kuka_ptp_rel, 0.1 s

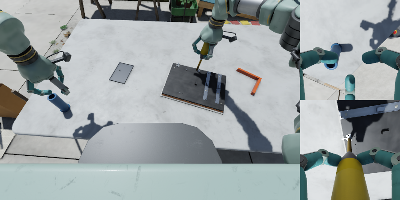R joints 98 27 -114 56 -99 93 55, 636 -268 893, -1 0 -100, -53 85 1, 28, tips 0 -23 131, 21 8 131, -16 12 131. L joints 86 70 -79 124 -128 119 -105, 384 345 940, 0 0 -100, -47 -88 0, 44, tips 0 30 133, 26 -15 133, -26 -15 132. Torso joints 324. Base. Head 0 59. Camera 93 2 1343, 52 0 -85, 0 -100 0

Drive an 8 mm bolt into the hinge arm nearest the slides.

R: PTP_REL {A1 0.96, A2 0.05, A3 -0.13, A4 0.22, A5 0.07, A6 0.90, A7 -0.32}
R: GRIP(12.8)
R: SET_thumb({thumb_x 0.0, thumb_y -1.0, thumb_z -0.1})
R: SET_index({index_x -0.2, index_y 1.7, index_z -0.1})
L: GRIP(43.7)
